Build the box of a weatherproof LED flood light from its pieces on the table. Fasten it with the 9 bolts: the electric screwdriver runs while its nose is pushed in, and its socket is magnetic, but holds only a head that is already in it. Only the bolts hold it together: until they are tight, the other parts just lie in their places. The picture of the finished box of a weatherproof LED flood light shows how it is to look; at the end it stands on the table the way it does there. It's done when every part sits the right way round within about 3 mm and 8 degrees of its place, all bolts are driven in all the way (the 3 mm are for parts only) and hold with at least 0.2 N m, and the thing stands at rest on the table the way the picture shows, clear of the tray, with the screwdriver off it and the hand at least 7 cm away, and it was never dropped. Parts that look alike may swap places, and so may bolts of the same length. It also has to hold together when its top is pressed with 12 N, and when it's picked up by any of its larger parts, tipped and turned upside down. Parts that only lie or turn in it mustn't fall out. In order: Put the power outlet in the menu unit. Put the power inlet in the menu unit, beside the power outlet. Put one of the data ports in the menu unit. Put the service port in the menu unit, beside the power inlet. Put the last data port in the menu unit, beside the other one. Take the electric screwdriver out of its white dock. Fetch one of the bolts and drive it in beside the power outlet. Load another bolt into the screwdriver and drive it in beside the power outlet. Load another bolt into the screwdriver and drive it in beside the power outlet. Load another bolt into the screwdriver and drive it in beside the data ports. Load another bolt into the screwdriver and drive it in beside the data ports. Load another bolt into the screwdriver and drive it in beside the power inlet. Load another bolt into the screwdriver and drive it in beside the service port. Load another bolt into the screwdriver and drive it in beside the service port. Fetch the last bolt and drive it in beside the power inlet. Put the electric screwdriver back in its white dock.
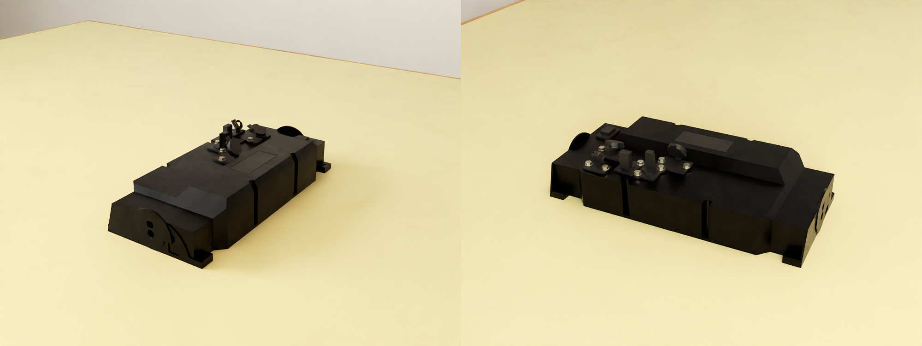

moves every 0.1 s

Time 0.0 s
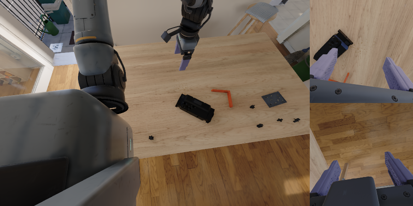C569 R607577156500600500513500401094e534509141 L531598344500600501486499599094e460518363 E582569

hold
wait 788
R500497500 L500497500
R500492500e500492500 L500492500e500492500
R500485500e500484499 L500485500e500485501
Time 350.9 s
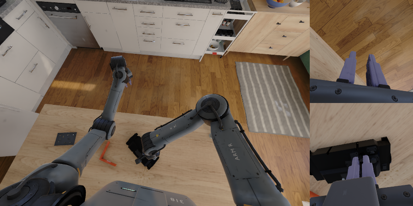C567 R485695245494600494570500429009e544586282 L445665360501600500582499557024e429633275 E510568

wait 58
R500501500
R500504500500500502500
R499510500500500507500e520513497
R501516499501500510500e532521494
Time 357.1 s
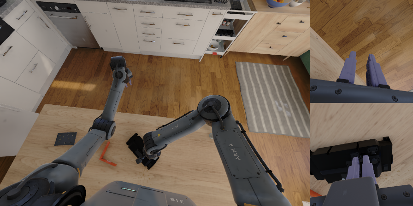C567 R485697246489599494570503429009e548589281 L445665360501600500582499557024e429633275 E510568

R503517499502500509500e533521492
R503512500502500507500
hold
hold
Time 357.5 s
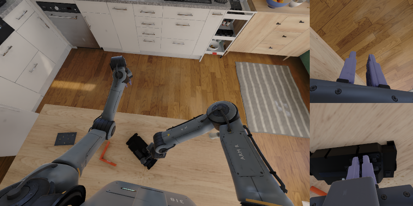C567 R486702246480598496569512429009e558595278 L445665360501600500582499557024e429633275 E510568

hold
hold
hold
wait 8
R500501499499500500500
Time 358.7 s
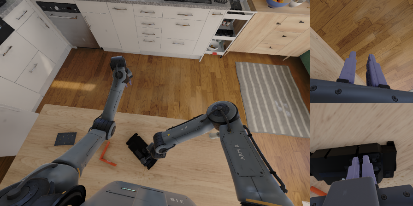C567 R486702245480598496570512429009e558595279 L445665360501600500582499557024e429633275 E510568

hold
R501501500
hold
R502501500
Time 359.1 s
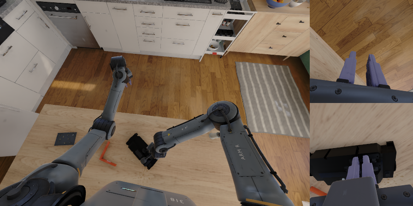C567 R486702246480598496569511429009e558595278 L445665360501600500582499557024e429633275 E510568

R501501500500501499500
R501501500500501498500
R500501500500500496500
R500501500501499494500
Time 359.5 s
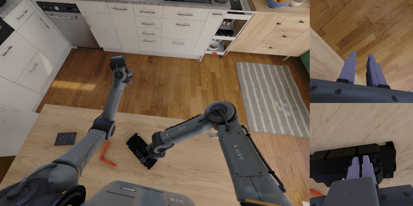C567 R486702246484599496569508428009e556595279 L445665360501600500582499557024e429633275 E510568

R499501500501500492500
R499501500501500491500e477504500
R498502500501500492500e483510497
R499504500e494512496
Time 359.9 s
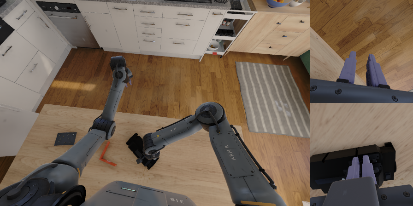C567 R485703246495600497570501429009e547597279 L445664360501600500582499557024e429633276 E510568

R500505500500500499500
R500504499e503507497
R500504499
hold
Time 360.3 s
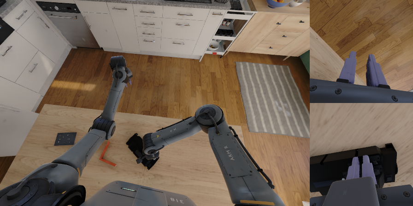C567 R485705245495600497570501429009e548600277 L445664360501600500582499557024e429633276 E510568

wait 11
R500501500500500500514
R500501500500500500507
hold
hold
hold
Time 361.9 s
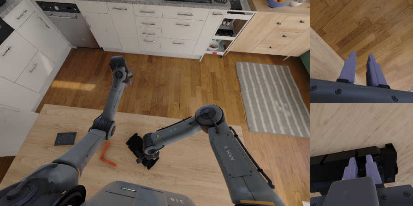C568 R494703243495600497572501430023e556598276 L452662356501600500581499559024e437631271 E510568

hold
hold
hold
R500499500
R500498500
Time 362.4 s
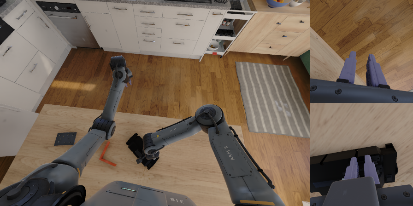C567 R485705245495600497570501429016e548600277 L445664360501600500582499557024e429633276 E510568

R500494500
R500489500
R500484500
R500480500
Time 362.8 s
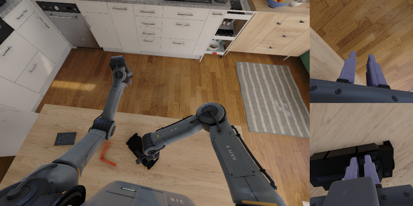C567 R485699245495600497570501429016e548597278 L445664360501600500582499557024e429633276 E510568

R500480500
R500485500
R500491500
hold
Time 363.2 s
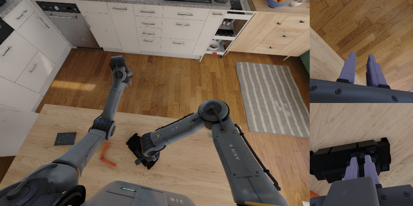C567 R486693245495600497570501429016e548593280 L445664360501600500582499557024e429633276 E510568

R500499500
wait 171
R500499500
R500496500
R500491500
